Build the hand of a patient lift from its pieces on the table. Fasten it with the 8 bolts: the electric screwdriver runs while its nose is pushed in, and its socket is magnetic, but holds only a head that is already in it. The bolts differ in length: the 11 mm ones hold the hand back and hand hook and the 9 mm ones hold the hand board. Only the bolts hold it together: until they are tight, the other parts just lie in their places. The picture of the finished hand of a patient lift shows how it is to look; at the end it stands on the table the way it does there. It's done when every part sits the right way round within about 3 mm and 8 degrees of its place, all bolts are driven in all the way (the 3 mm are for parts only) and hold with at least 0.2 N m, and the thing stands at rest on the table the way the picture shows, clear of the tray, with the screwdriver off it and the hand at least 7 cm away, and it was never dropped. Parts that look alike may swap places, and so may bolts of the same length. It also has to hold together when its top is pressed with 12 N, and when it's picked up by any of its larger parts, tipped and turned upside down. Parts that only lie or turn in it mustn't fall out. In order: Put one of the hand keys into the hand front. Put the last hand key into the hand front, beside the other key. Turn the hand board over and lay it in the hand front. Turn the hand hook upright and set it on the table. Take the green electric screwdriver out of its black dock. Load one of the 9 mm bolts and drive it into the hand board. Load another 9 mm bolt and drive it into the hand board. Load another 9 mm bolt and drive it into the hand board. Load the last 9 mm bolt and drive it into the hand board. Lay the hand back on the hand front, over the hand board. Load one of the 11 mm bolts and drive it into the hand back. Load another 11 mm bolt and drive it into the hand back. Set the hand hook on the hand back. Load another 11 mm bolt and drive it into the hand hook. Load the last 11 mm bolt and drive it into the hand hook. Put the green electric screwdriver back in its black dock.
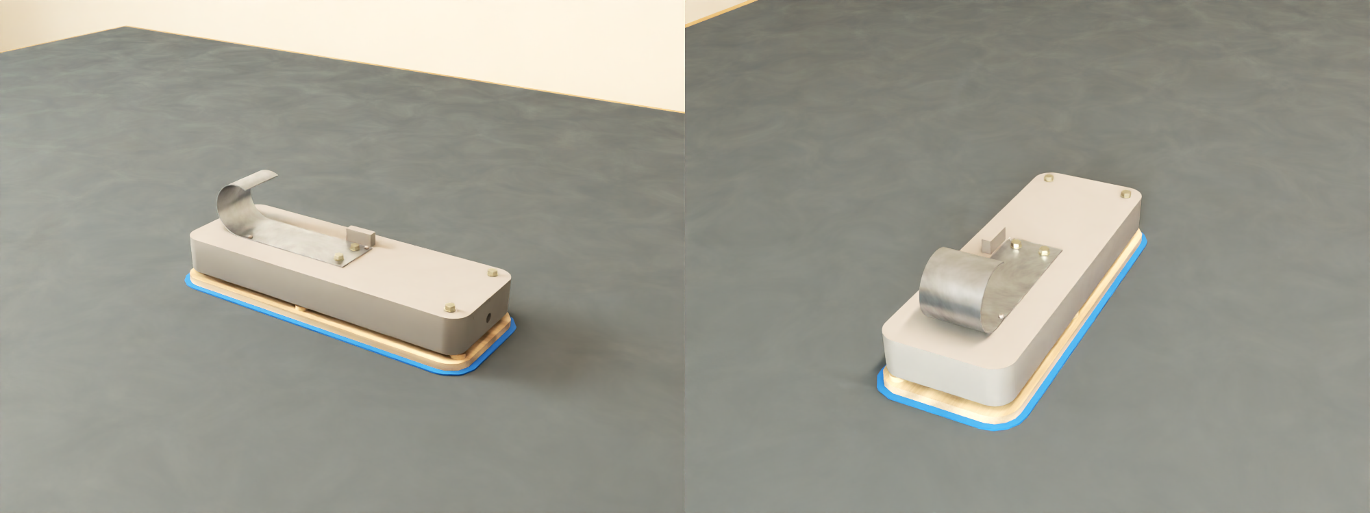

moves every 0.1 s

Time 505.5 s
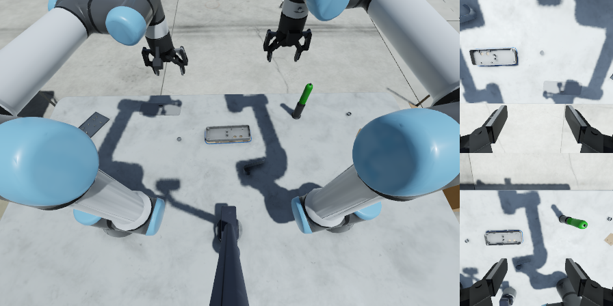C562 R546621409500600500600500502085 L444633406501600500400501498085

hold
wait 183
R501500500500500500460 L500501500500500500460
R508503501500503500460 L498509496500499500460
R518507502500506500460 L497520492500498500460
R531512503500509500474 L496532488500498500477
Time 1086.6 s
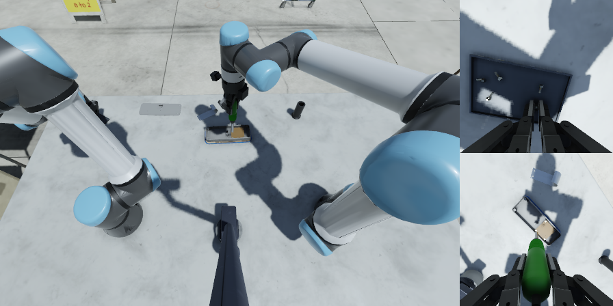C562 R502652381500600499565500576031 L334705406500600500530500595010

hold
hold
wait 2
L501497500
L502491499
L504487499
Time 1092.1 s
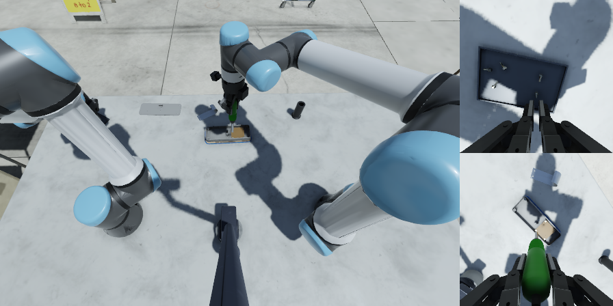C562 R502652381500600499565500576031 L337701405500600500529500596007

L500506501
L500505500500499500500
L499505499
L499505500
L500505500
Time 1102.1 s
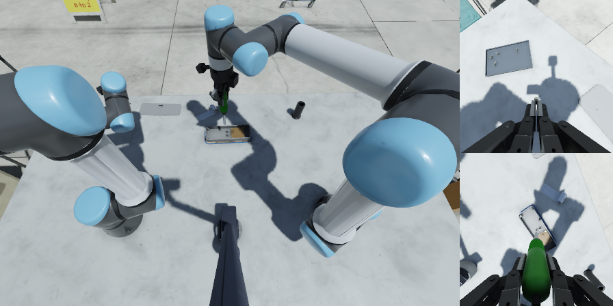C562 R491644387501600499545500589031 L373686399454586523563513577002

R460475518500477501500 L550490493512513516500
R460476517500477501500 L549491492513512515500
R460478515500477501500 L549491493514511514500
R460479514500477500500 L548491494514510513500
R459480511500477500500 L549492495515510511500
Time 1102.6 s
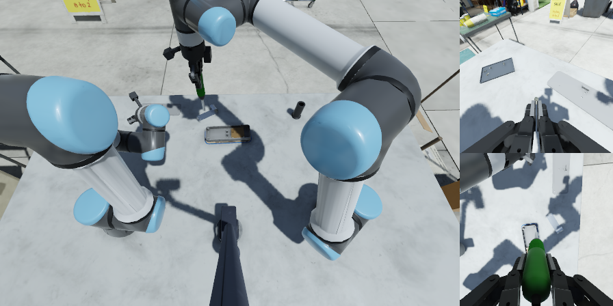C562 R469631396501600499502500600031 L400680395441561553574515565002

R458481508500477501500 L553492495517509509500
R457482503500477501500 L554491494517508508500
R456482499500477501500 L552490494517508506500
R456486495500478501500 L550489495517508504500
R460493492500481500500 L545489496516507503500
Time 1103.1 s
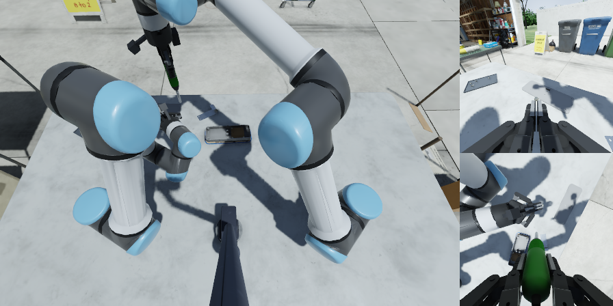C562 R448622397501600500463500593031 L426675391444537574581507558002

R469500491500485500500 L535489498512505502500
R483508495500492501500 L519488500507502501500
R493508499500497501500 L508490501503501500500
R498505499 L503495501
L501499501
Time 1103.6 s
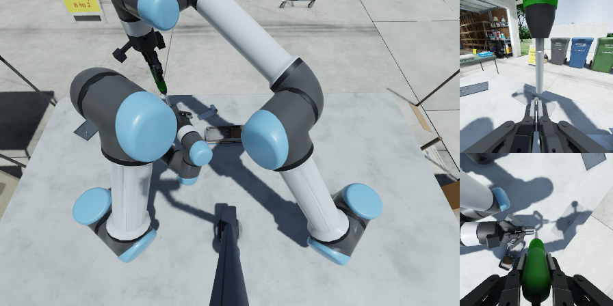C562 R437624394501600500446500584031 L438669390448524582585501553002

hold
hold
hold
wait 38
R499501499
R498504497
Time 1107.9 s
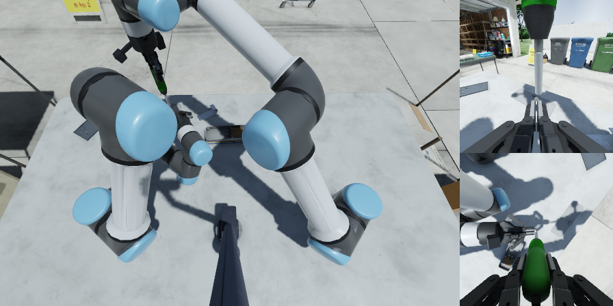C562 R437625394500600500447500585031 L438669391448524582585501553002

R498504496
R499503498
hold
hold
hold
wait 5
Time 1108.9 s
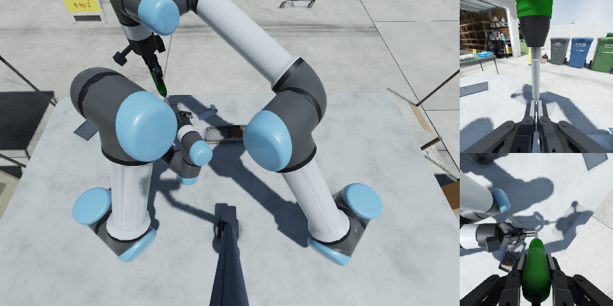C562 R436626393500600500447500585031 L438669391448524582585501553002

R500500498
R501501498
R501500498
L500499500
R500500500
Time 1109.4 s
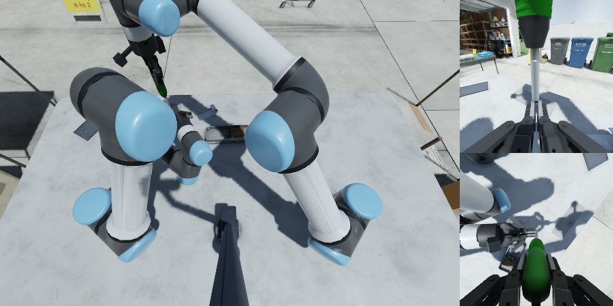C562 R437626392500600500447500585031 L438669391448524582585501553002

R500501501
L500500500501500500500
R500500501
R499500501
R498500500
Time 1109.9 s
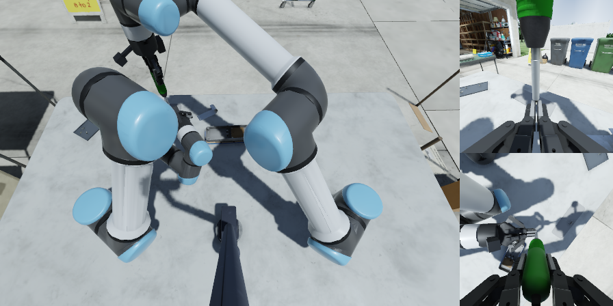C562 R436627393500600500447500585031 L438669391448524582585500553002

hold
R499500498
R500500498
hold
R501500500
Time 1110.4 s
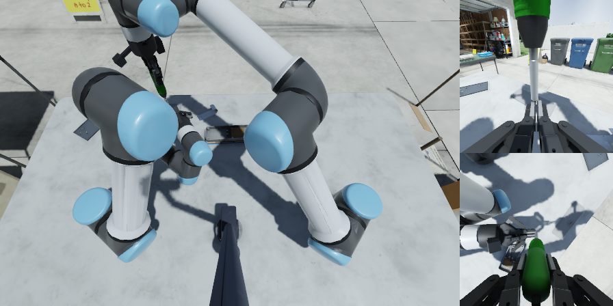C562 R436627392501600500447500584031 L438669391448523582585500553002

R501500501
hold
L500499500
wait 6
R501500500
R502500501
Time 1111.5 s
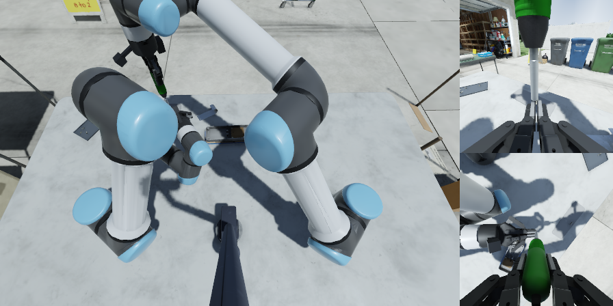C562 R436626392500600500447500585031 L438669391448524582585500553002

R501500501
hold
R498500500
hold
R498500500
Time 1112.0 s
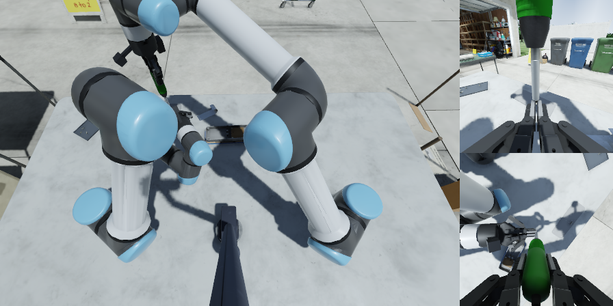C562 R436626393501600500447500585031 L438669391448524582585500553002

hold
R500500499
hold
R501500499
R502500500
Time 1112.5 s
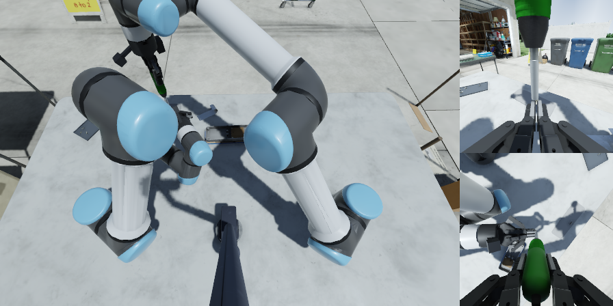C562 R436626392500600500447500585031 L438669391448523582585500553002

R502500501
hold
hold
R499500500
hold
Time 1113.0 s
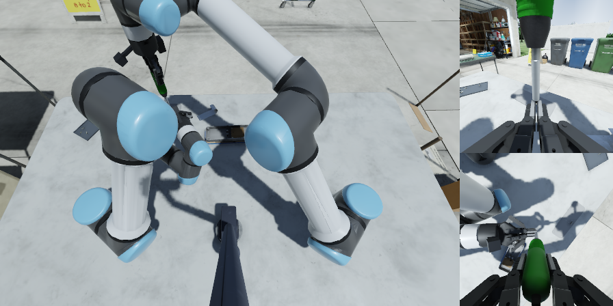C562 R437626393500600500447500585031 L438669391448524582585500553002

hold
hold
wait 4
R500500500500492500500
R500500500500480500500
R500500499500474500500
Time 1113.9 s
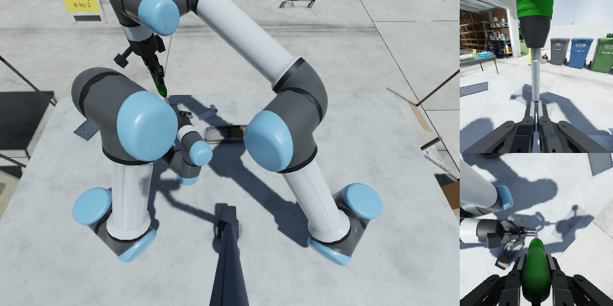C562 R437626393501600500439500579031 L438669391448524582585500553002

R500500500500473500500
R499500500500473500500
R499501500500475500500
R500500500500492501500
R500500500500516501500
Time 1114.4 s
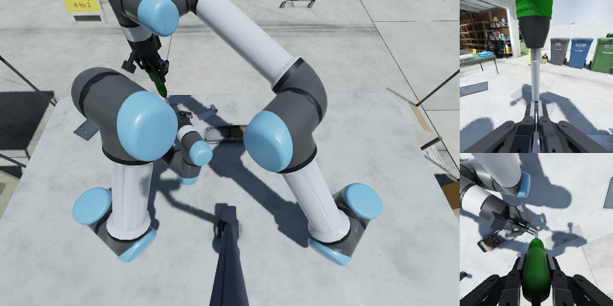C562 R436627393501600500411500545031 L438669391448524582585500553002

R500500500500529500500
R499500499500532500500
R500500499500533500500
R500500499500532500500
R500500500499531500500
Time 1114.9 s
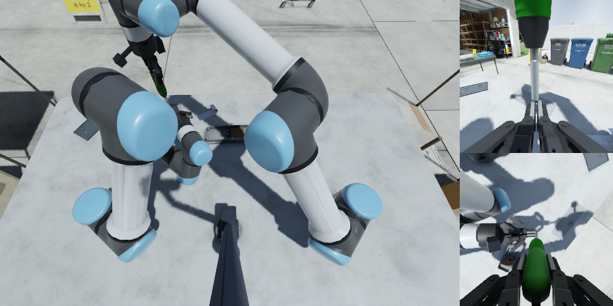C562 R436626392501600501450500587031 L438669391448523582585500553002

R500500500499532500500
R500500501500532500500
R500500500500531500500
R500500500500511500500
R501500500500481500500
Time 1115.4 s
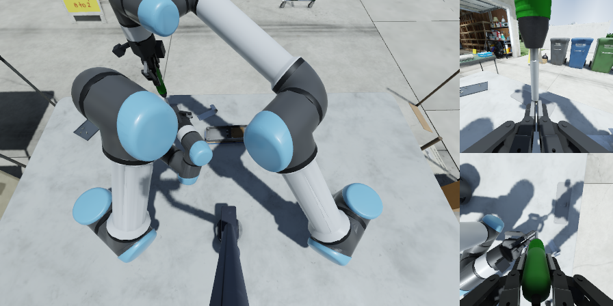C562 R436627392501600500496500600031 L438669391448524582585500553002

R501500501500464500500
R500500501500461500500
R500500501500472500500
R500499500500488500500
hold
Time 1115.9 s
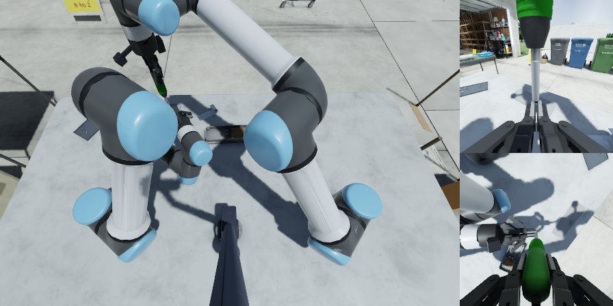C562 R436626393501600500447500585031 L438669391448523582585500553002

hold
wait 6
R500499501
hold
R500500501
hold
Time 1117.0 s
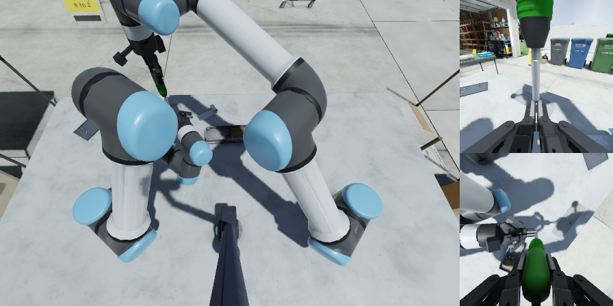C562 R436626393501600500447501585031 L438669391448523582585500553002

R499499500
R499499499
hold
R499499498
R500499498
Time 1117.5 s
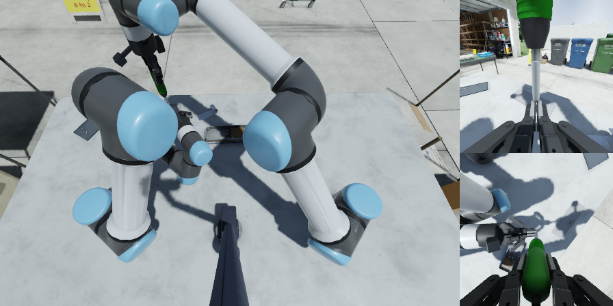C562 R436627393501600500447500585031 L438669391448523582585500553002

R501499499
hold
R502500501
hold
R501500501
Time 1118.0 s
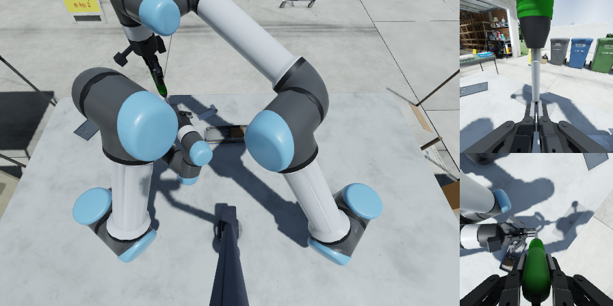C562 R437626393500600500447500585031 L438669391448523582585500553002

R499500500
hold
hold
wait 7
R500500501
hold
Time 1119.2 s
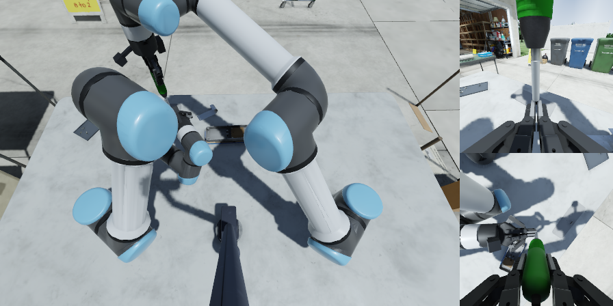C562 R437626393501600500447500585031 L438669391448523582585500553002

R499500501
hold
R499500500
R499499499
hold
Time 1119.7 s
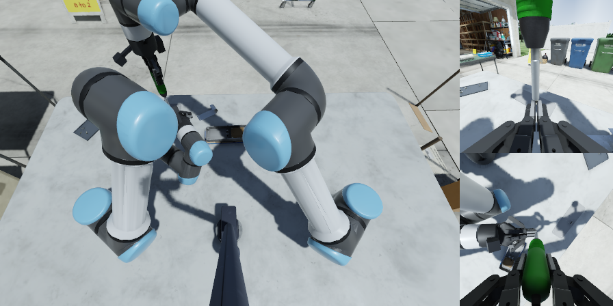C562 R436627393501600500447501585031 L438669391448524582585500553002

R500500498
R501500499
hold
R502500501
hold
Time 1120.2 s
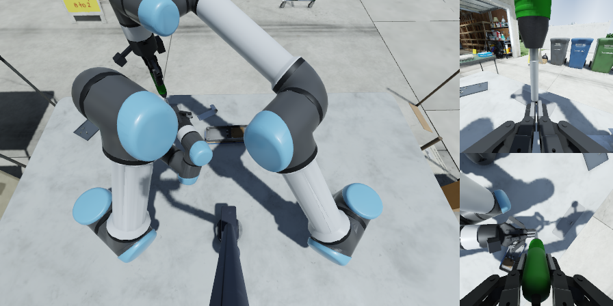C562 R436626392500600500447500585031 L438669391448523582585500553002

R500500502
hold
hold
R500499499
hold
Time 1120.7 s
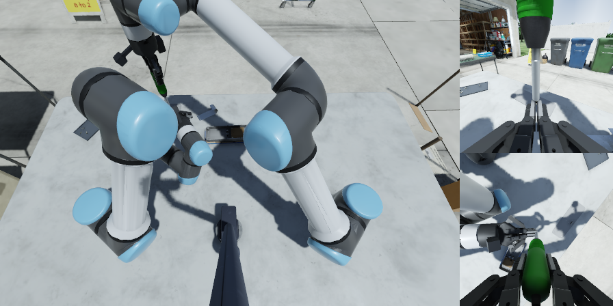C562 R437626393501600500447501585031 L438669391448523582585500553002

hold
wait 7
R500498500
R500497501
R500494501
R500493500
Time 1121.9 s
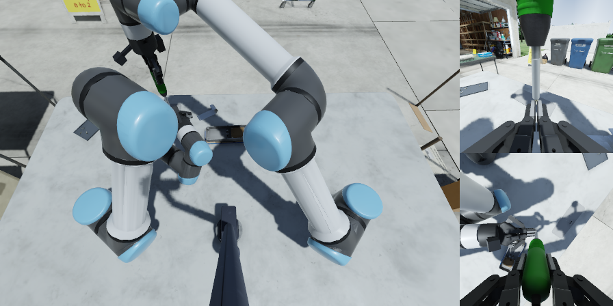C562 R436626393501600500447500585031 L438669391448523582585500553002

R500494499
hold
hold
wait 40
R500501500
R500504501
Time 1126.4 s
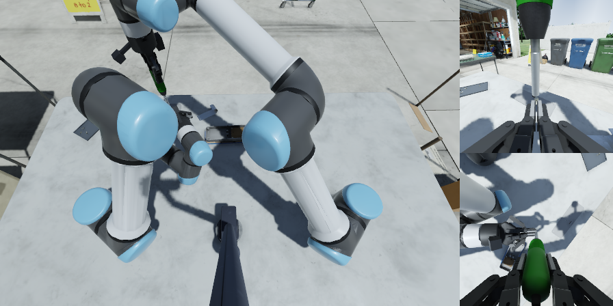C562 R436625393501600500447500585031 L438669391448523582585500553002

R500504501
R500502501
R499500500
hold
R500500500
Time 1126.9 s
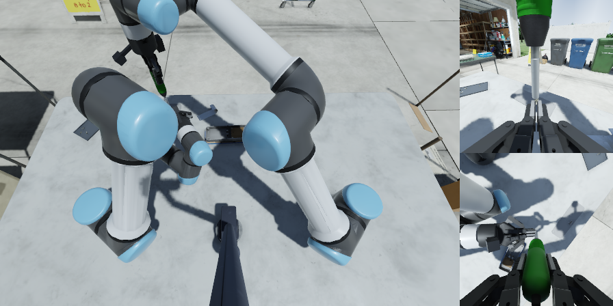C562 R436626393501600500447500585031 L438669391448523582585500553002

hold
hold
hold
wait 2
R500499499
R501500498
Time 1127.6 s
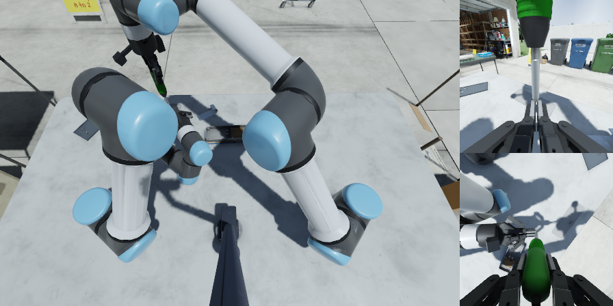C562 R436626393501600500447500585031 L438669391448523582585500553002

hold
R502500500
R502500501
R501500502
R500500502
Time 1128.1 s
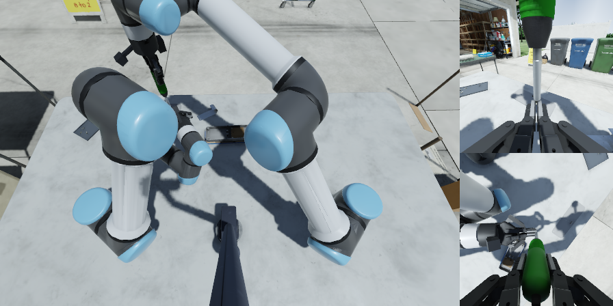C562 R437626393501600500447501585031 L438669391448523582585500553002

hold
R499500501
R498500500
R498500499
R499500499501500500500
